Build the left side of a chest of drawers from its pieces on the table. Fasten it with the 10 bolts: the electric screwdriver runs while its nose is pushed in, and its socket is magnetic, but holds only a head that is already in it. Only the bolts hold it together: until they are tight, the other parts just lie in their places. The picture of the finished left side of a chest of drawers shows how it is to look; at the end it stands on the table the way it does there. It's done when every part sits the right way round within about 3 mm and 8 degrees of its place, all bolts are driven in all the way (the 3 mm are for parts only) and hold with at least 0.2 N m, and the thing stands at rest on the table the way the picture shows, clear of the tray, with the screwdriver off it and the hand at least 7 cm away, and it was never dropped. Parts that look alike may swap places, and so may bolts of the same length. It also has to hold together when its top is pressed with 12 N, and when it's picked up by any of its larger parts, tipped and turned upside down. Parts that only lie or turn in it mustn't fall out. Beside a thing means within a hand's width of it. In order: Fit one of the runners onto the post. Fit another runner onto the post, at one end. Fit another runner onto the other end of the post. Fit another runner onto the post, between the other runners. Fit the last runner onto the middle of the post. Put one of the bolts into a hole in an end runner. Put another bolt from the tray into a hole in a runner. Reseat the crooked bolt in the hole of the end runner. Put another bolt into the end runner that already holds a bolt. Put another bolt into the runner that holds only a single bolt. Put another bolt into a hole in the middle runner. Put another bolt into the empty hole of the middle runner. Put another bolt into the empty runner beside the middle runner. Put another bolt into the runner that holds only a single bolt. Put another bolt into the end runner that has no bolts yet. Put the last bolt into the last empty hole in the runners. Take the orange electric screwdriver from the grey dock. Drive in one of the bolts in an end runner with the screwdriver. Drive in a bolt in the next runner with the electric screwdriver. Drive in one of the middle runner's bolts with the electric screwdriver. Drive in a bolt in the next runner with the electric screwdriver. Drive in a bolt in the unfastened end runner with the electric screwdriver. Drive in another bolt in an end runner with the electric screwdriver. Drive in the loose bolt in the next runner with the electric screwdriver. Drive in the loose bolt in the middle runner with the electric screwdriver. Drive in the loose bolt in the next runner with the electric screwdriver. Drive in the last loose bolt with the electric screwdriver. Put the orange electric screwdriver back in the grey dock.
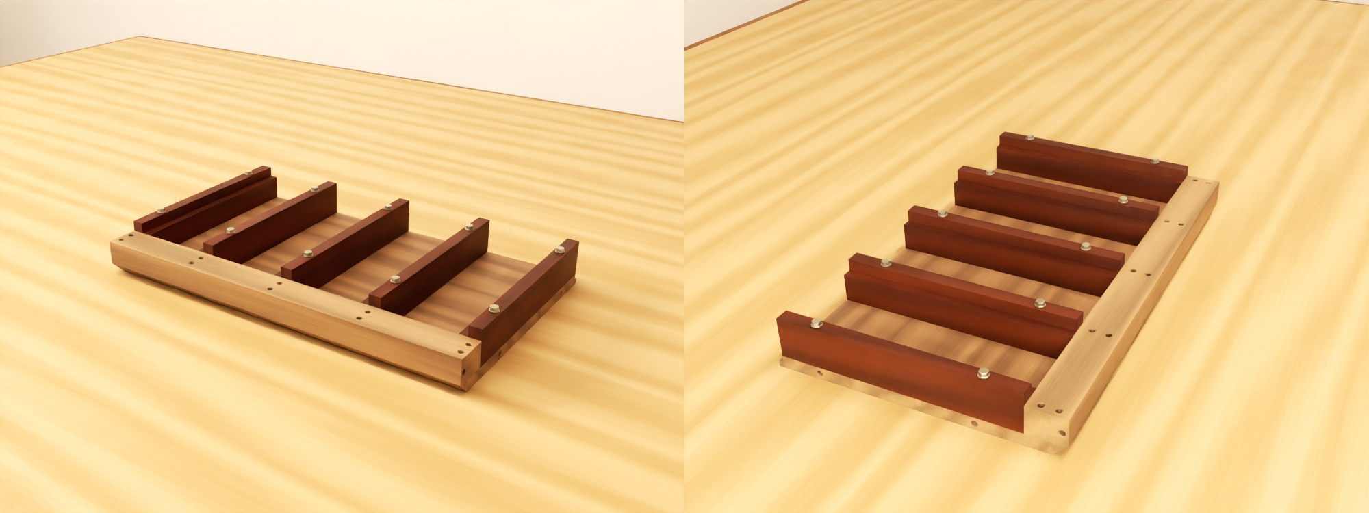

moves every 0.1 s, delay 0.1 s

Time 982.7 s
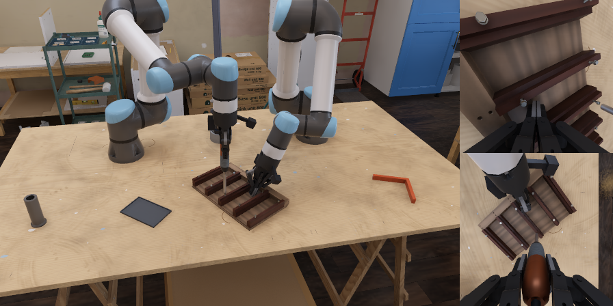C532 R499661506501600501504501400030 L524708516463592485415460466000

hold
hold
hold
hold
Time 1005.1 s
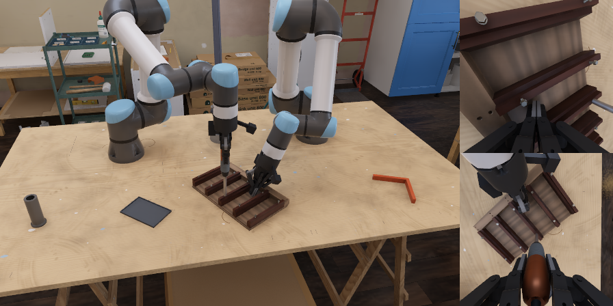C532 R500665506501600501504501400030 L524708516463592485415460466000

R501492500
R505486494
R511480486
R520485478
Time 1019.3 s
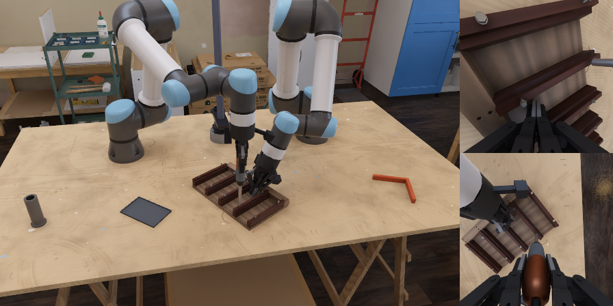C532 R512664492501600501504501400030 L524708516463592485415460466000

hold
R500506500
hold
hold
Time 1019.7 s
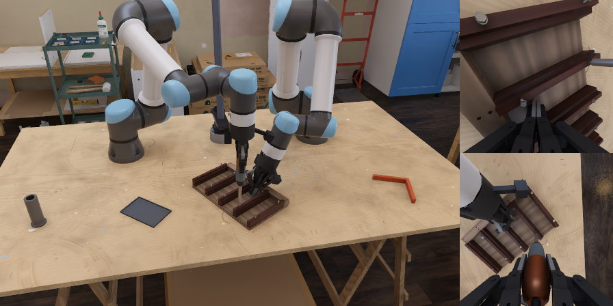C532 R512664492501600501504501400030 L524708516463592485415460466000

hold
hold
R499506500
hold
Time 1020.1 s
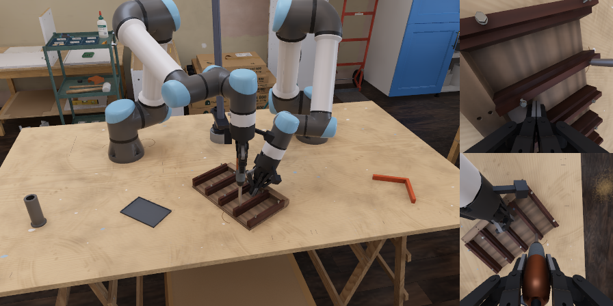C532 R512665492501600501504501400030 L524708516463592485415460466000

hold
R500506501
hold
hold
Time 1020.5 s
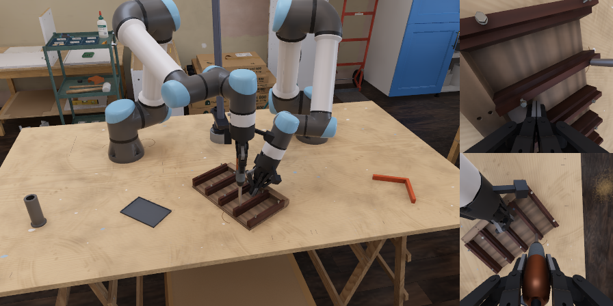C532 R512665492501600501504501400030 L524708516463592485415460466000

hold
R499506500
hold
hold
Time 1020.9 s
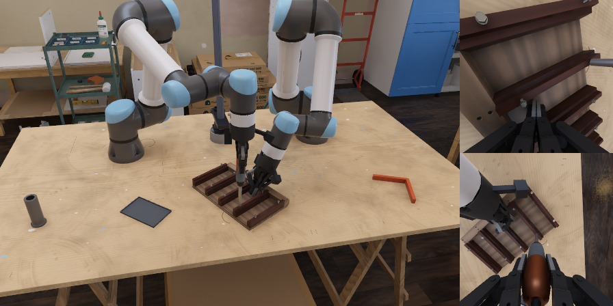C532 R512665492501600501504501400030 L524708516463592485415460466000

hold
R500506500
hold
hold
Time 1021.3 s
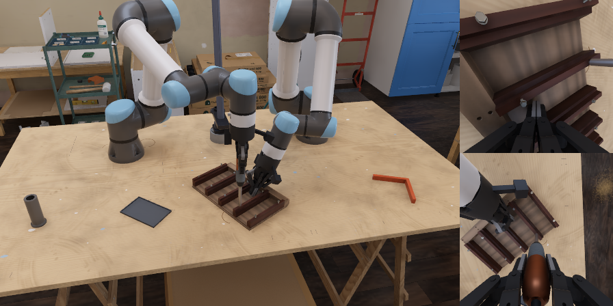C532 R512665492501600501504501400030 L524708516463592485415460466000

R499506501
hold
hold
R500506500
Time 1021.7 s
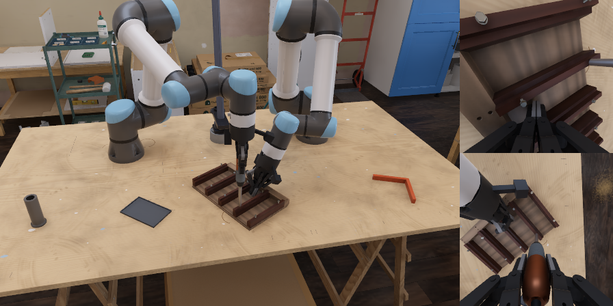C532 R512665492501600501504501400030 L524708516463592485415460466000

hold
hold
hold
R499506500
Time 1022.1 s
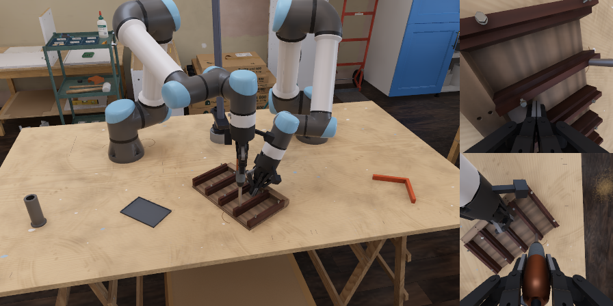C532 R512665492501600501504501400030 L524708516463592485415460466000

hold
hold
R500506501
hold
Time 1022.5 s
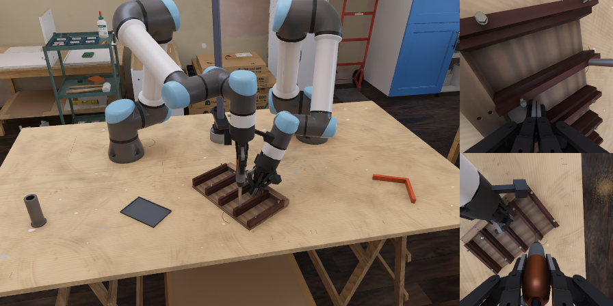C532 R512665492501600501504501400030 L524708516463592485415460466000

hold
R499506500
hold
hold
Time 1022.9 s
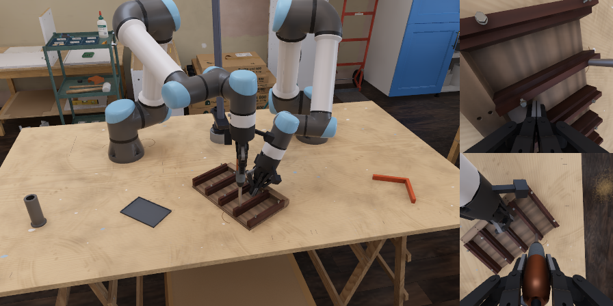C532 R512665492501600501504501400030 L524708516463592485415460466000

hold
hold
hold
hold
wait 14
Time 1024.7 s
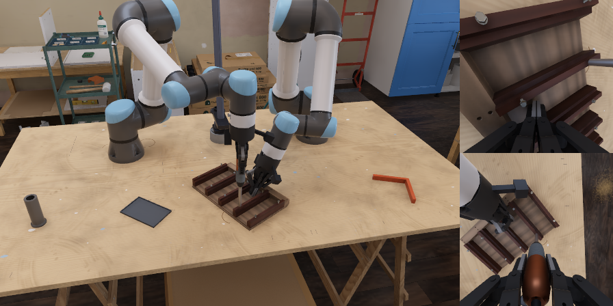C532 R512665492501600501504501400030 L524708516463592485415460466000

hold
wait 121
R500505500
R500502500
R500498500
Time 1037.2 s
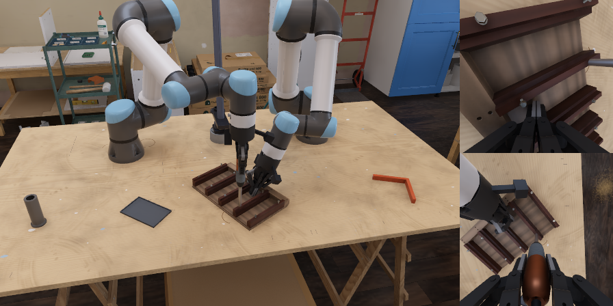C532 R512665492501600501504501400030 L524708516463592485415460466000

R500492501
R504485502
R512472503
R523467502
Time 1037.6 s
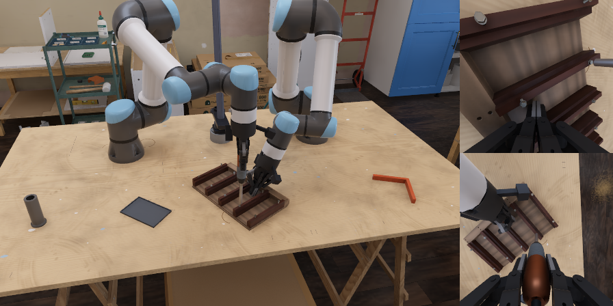C532 R514660492501600500504500400030 L524708516463592485415460466000

R534470498
R534482489
R518503474
R503520465
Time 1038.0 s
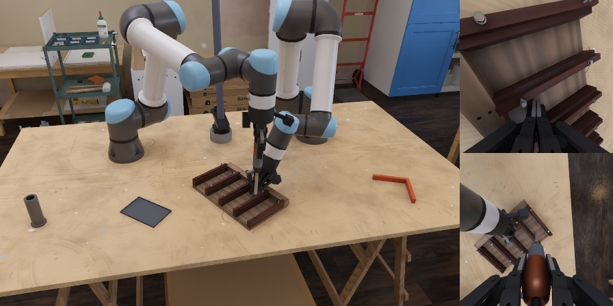C532 R526650490500600500504500400030 L524708516463592485415460466000

R496526469
R495521480
R497513492
R498507497
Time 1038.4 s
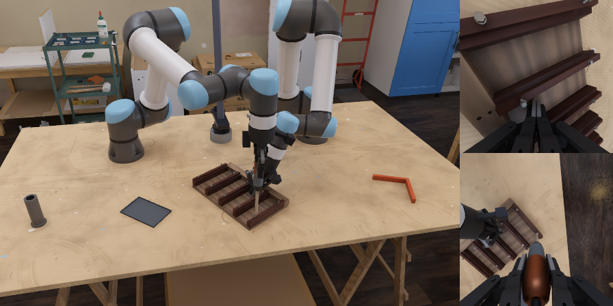C532 R525660479501600501504501400030 L524708516463592485415460466000

R499504500
hold
R500499500
hold
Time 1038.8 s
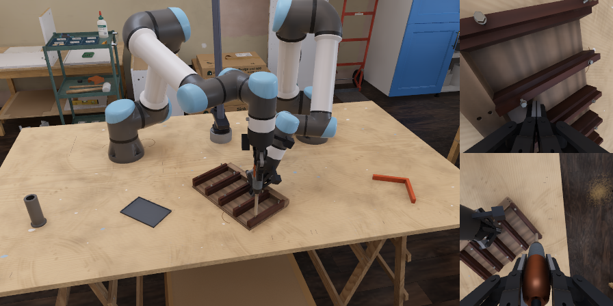C532 R525662478501600501504500400030 L524708516463592485415460466000

hold
hold
hold
hold
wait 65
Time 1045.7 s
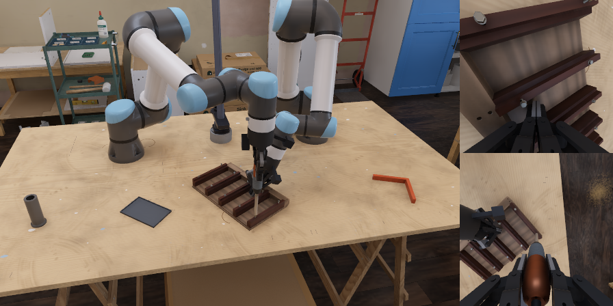C532 R525661478501600501504501400030 L524708516463592485415460466000

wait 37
R500500500
R500503500
R500505499
R500506500
R500507500
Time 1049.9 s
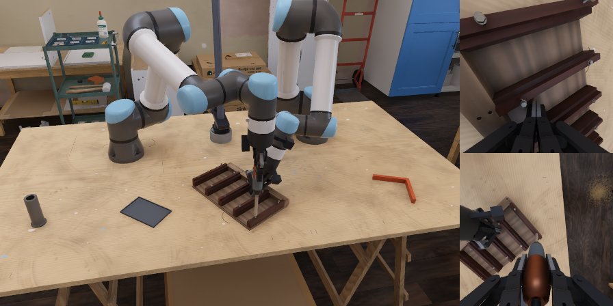C532 R525662478501600500504500400030 L524708516463592485415460466000

R500505500
R500505500
R500505501
R500506501
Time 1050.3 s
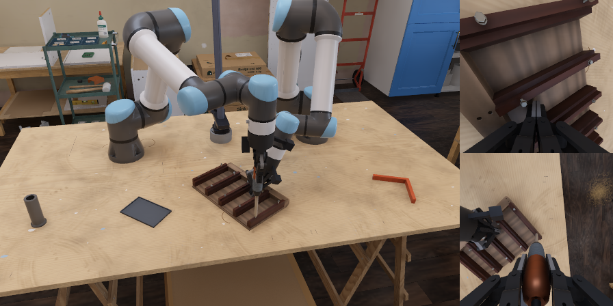C532 R525663478501600501504501400030 L524708516463592485415460466000

hold
R500506500
hold
R500506500
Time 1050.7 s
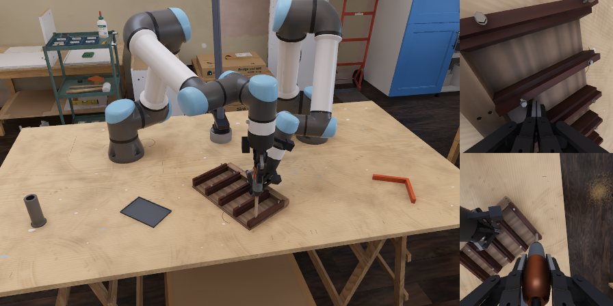C532 R525664478501600500504500400030 L524708516463592485415460466000

hold
hold
R499506501
R499507501
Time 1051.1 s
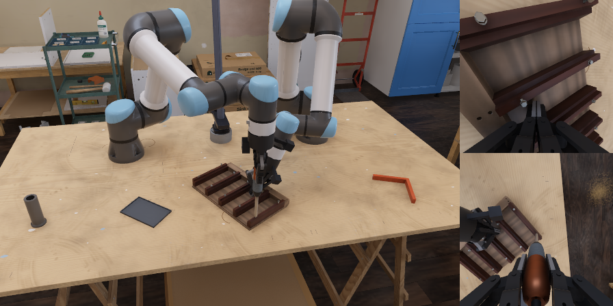C532 R525664478500600501504500400030 L524708516463592485415460466000

hold
R500506500
hold
R500507500
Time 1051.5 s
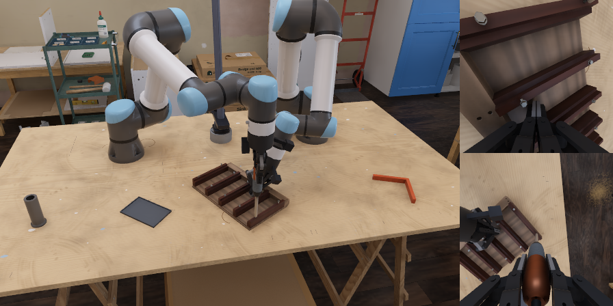C532 R525664478501600500504500400030 L524708516463592485415460466000

hold
hold
hold
hold
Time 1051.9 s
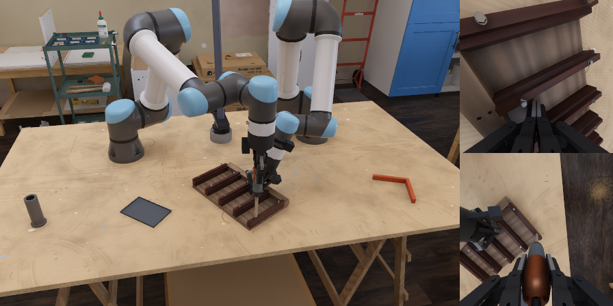C532 R525664478501600500504500400030 L524708516463592485415460466000

hold
hold
hold
hold
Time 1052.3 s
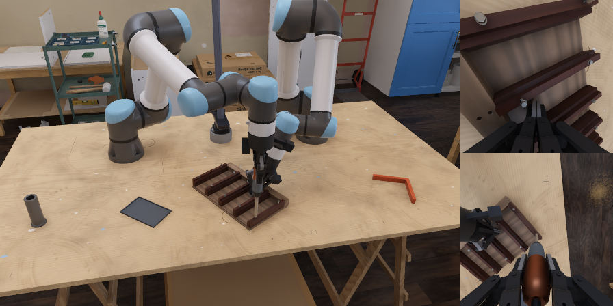C532 R525664478501600500504500400030 L524708516463592485415460466000

hold
hold
R500507500
hold
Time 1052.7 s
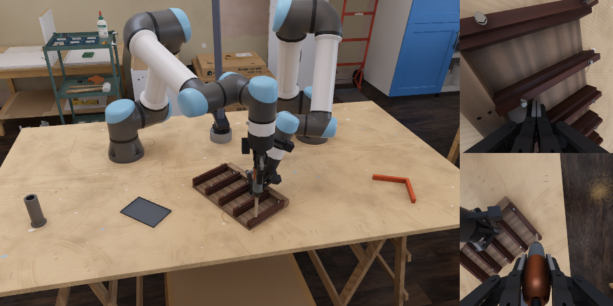C532 R525664478501600500504500400030 L524708516463592485415460466000

hold
hold
R500506501
hold
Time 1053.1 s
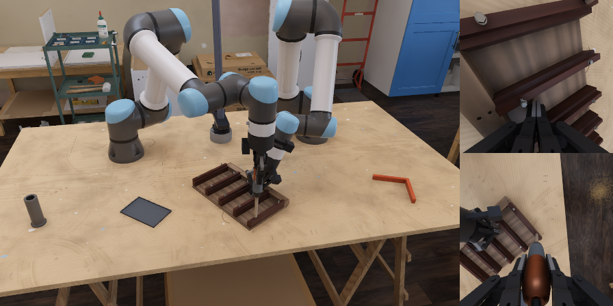C532 R525665478501600501504501400030 L524708516463592485415460466000

hold
R499506500
hold
R500507500
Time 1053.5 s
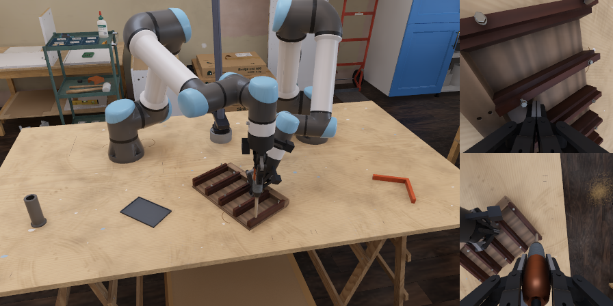C532 R525665478501600500504500400030 L524708516463592485415460466000

hold
hold
hold
hold
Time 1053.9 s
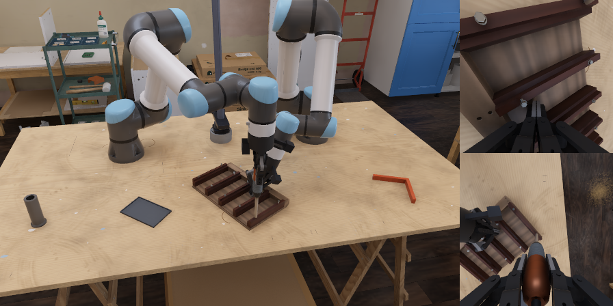C532 R525665478501600500504500400030 L524708516463592485415460466000

hold
hold
hold
hold
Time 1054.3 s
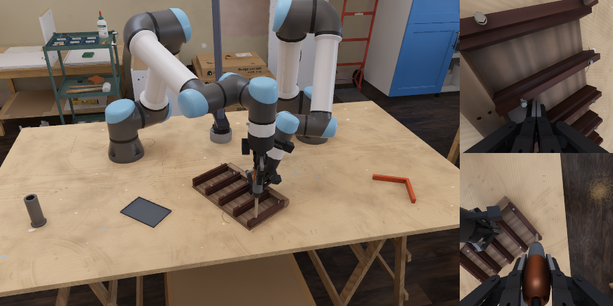C532 R525665478501600500504500400030 L524708516463592485415460466000

hold
hold
hold
R500506500
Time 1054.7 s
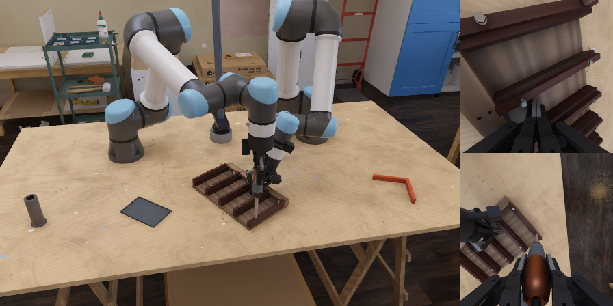C532 R525665478501600500504500400030 L524708516463592485415460466000

hold
R500507501
hold
R499506500
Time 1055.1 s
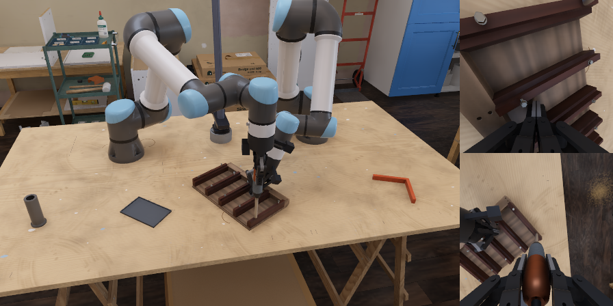C532 R525665478501600500504500400030 L524708516463592485415460466000

R499506500
hold
hold
hold
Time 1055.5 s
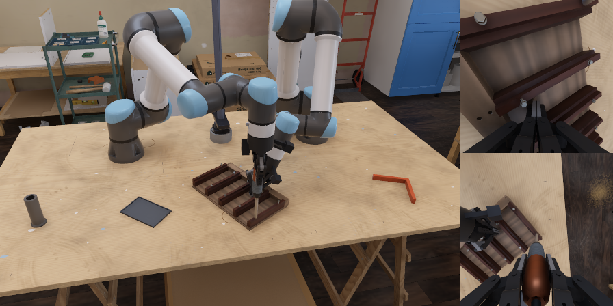C532 R525665478501600500504500400030 L524708516463592485415460466000

R500507500
hold
hold
hold
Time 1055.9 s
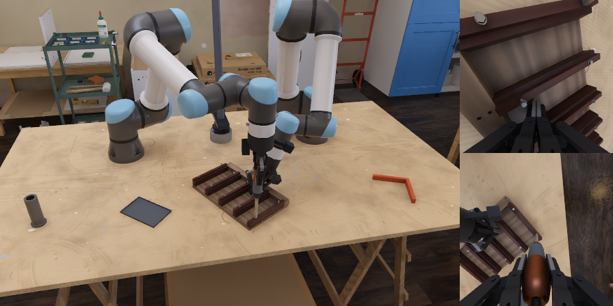C532 R525665478501600501504501400030 L524708516463592485415460466000

hold
hold
hold
hold
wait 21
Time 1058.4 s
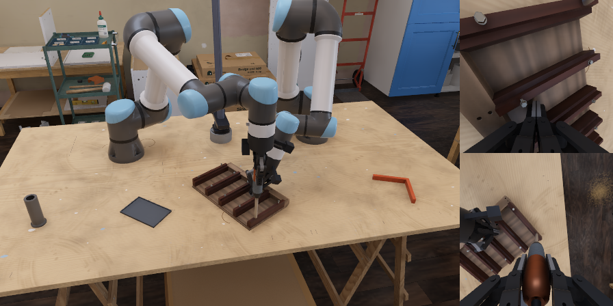C532 R525665478501600501504501400030 L524708516463592485415460466000

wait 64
R500505501
R500502500
R499497501
R499492502
R500487510 L501500502
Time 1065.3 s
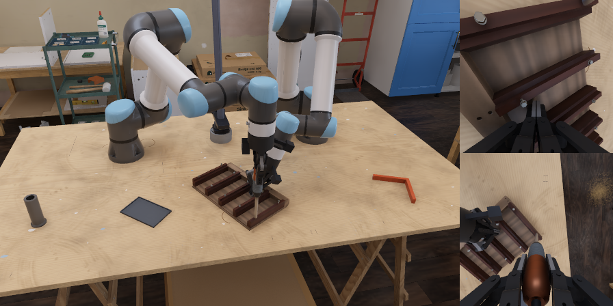C532 R525664478501600500504500400030 L524708516463592485415460466000

R501479521 L501490503500500501500
R507481532 L507478507498500506500
R516490539 L516467512494500513500
R527497533 L522479516494500516500
